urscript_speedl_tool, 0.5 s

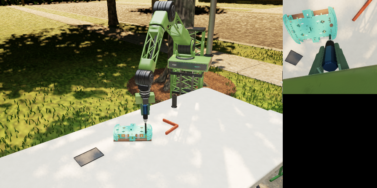R 6 700 1249, 0 100 1, 99 -1 10, 28. Base. Camera 1641, -1 41 91, 100 2 0

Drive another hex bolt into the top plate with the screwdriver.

speedl(in_tool([0.000, 0.001, -0.012, 0.00, 0.00, 0.00]), a=5)
rq_move(219)
set_base([0.000, 0.000, 0.000])
